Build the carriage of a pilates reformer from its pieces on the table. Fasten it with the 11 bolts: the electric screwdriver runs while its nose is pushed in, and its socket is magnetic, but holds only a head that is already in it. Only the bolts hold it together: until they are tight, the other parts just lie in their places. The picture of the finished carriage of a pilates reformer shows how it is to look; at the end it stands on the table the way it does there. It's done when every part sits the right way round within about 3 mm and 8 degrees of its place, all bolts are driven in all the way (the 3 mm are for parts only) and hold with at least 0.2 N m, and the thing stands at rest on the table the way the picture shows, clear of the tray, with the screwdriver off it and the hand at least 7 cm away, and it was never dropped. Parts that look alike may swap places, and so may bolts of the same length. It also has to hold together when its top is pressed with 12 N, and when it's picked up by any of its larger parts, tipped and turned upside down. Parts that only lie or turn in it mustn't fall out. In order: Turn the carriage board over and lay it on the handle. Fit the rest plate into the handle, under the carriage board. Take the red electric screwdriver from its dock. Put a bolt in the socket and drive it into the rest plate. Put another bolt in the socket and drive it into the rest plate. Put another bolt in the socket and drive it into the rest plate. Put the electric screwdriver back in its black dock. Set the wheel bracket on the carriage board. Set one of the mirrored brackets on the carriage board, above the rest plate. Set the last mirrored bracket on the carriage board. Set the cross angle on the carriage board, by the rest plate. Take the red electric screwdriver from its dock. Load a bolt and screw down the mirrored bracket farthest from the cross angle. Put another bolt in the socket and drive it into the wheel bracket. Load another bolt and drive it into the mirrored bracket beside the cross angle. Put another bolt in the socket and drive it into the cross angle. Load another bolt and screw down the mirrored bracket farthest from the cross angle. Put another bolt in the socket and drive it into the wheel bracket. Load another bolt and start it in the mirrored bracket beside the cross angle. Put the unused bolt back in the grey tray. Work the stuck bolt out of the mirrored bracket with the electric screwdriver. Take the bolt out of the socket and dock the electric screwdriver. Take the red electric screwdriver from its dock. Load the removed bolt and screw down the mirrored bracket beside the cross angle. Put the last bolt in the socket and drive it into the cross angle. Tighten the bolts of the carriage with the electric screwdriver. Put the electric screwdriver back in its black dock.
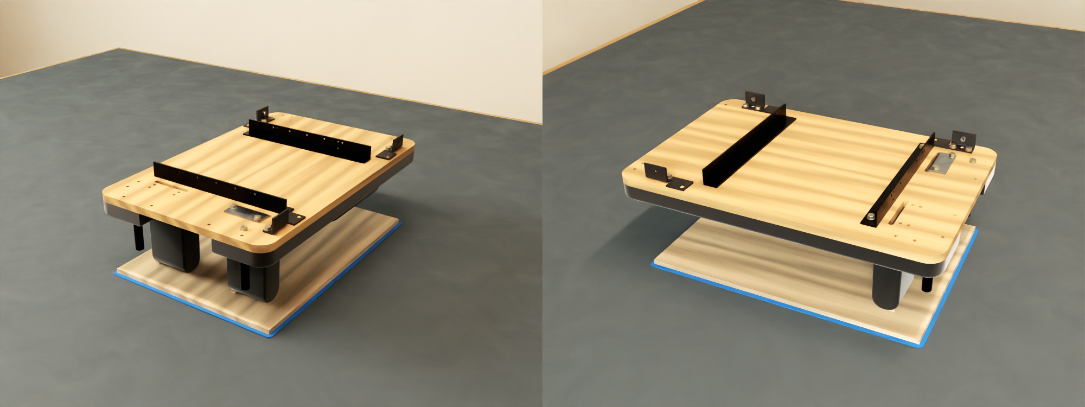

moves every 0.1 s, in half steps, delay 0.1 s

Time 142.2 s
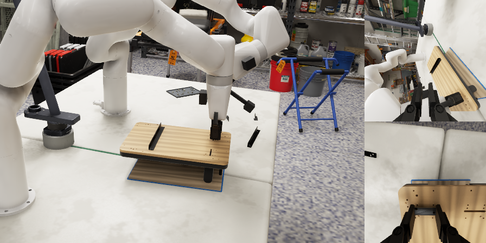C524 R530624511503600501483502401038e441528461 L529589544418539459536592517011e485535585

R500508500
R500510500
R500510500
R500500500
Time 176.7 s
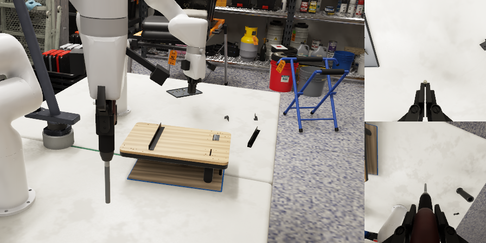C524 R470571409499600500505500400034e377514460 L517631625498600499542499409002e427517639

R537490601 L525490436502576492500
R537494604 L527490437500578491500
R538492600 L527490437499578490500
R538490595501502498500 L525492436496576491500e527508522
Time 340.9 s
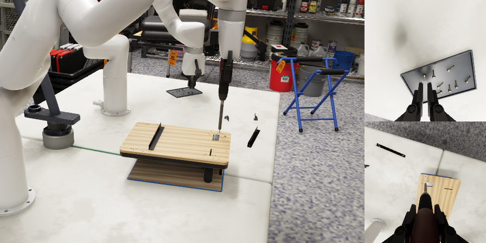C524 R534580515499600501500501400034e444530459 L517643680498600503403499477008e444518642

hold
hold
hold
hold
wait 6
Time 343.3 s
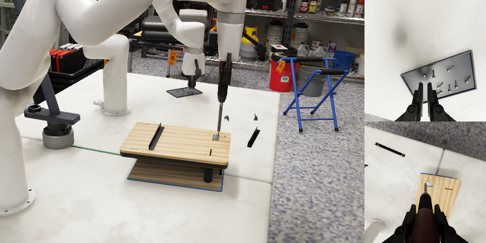C524 R533582514499600501500501400034e444529459 L517643680498600503403499477008e444518642

R500506500
R500508500
R500508500
R500504500
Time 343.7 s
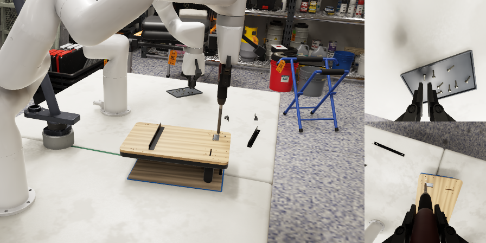C524 R533583515499600501500501400034e444529459 L517643680498600503403499477008e444518642

R500498500
hold
hold
R500498500
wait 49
R501502498 L500506500
R501504498 L503510499
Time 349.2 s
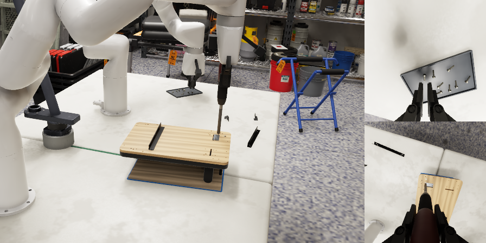C524 R533583515499600501500501400034e443529459 L517643680498600503403499477008e444518642

R501508498 L500516500
R500510500 L501518503
R502512501 L499520502
R500512500 L503514499
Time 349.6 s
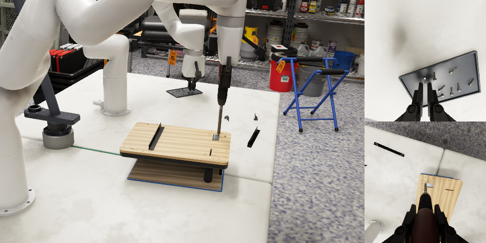C524 R533584514499600501500501400034e444530459 L517647680498600503403499477008e445520646

R500514500 L500510500
R498514499 L499508497
hold
hold
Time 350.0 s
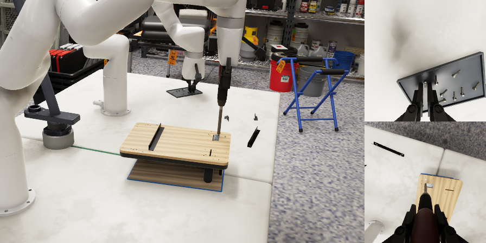C524 R533585515500600501500501400034e443529458 L517648680498600503403499477008e445521647

R500512500
L500506500500502500492
hold
L498506499500500500500
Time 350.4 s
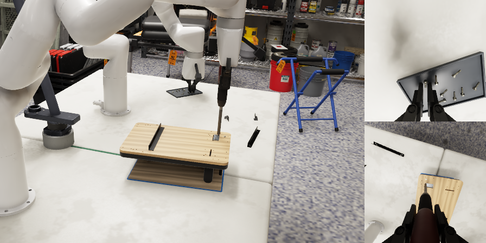C524 R533585515499600501500501400034e443529458 L517648680498600503402499478008e445521647

hold
hold
L497500498
R498512499
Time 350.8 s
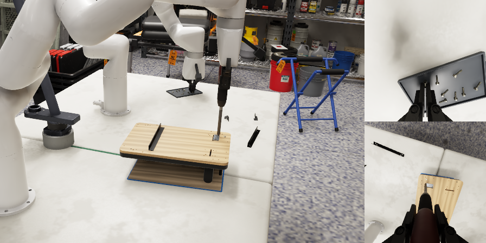C524 R533585515500600501500501400034e443529458 L518648680499600503403499478002e445521647

R499510497
L499504502
L499500502
R500512500 L500496500
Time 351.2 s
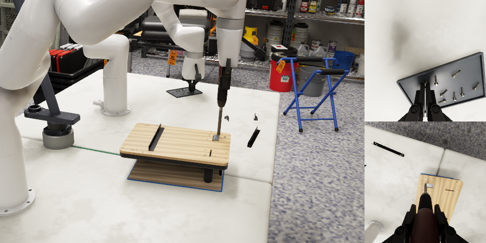C524 R533585514500600501500501400034e443529458 L517648680498600503403499478002e445521647

L500486500
L501476498
L500478500
L498482499
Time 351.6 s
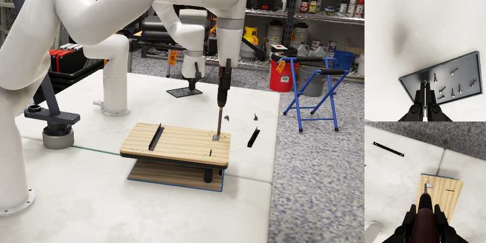C524 R533585514500600501500501400034e443529458 L517645680498600504403499478002e444519644

L497490501
hold
hold
L502500501
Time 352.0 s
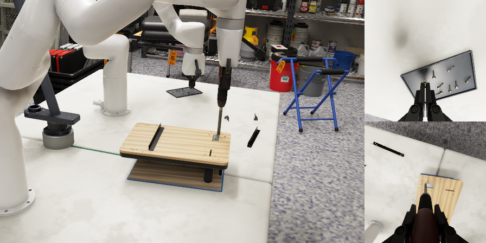C524 R533585514499600501500501400034e444529458 L517643680498600503403499478002e444518642

hold
hold
hold
hold
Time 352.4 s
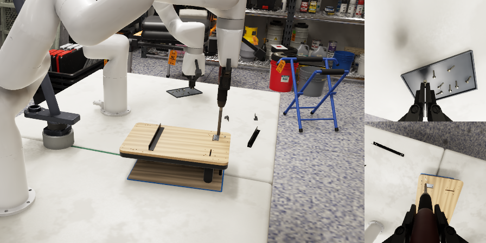C524 R533585514499600501500501400034e443529458 L517643680498600503403499478002e444518643

hold
hold
hold
hold
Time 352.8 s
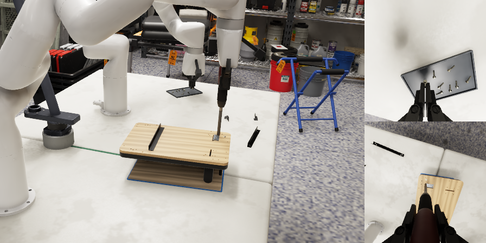C524 R533585514500600501500501400034e443529458 L517643680498600503403499478002e444518643

hold
hold
hold
hold
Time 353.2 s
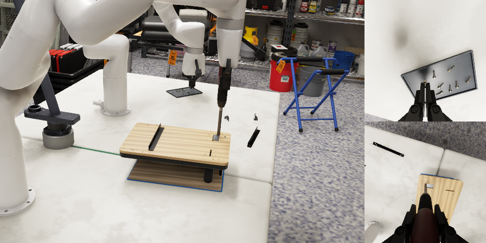C524 R533585514500600501500501400034e443529458 L517643680498600503403499478002e444518643

hold
hold
hold
R500510500
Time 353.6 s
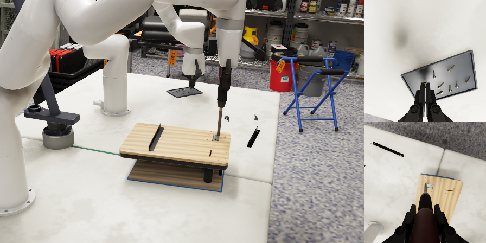C524 R533585514500600501500501400034e443529458 L517643680498600503403499478002e444518643

hold
hold
hold
hold
